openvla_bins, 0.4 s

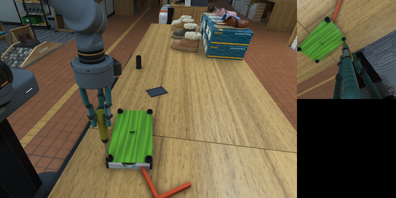R -146 65 571, -2 83 56, 5 56 -83, 34. Base. Camera 610, 2 -82 -57

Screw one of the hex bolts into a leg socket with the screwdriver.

128 129 127 129 128 128 49 128 128 128
